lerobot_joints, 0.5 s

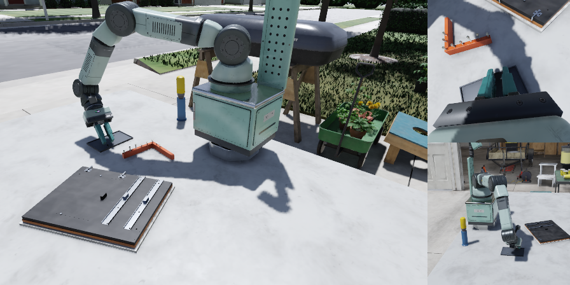R joints 59 74 -3 74 33 72 20, 307 -369 31, 15 69 -70, 98 -22 0, 19. Camera 778 489 527, -70 -53 -48, -61 79 3
{"j1.pos": 59.3, "j2.pos": 74.1, "j3.pos": -3.2, "j4.pos": 74.1, "j5.pos": 32.7, "j6.pos": 72.3, "j7.pos": 19.6, "grip.pos": 20}

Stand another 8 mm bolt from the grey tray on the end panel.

{"j1.pos": 58.4, "j2.pos": 75.8, "j3.pos": -3.4, "j4.pos": 71.0, "j5.pos": 31.0, "j6.pos": 74.1, "j7.pos": 19.1, "grip.pos": 14}
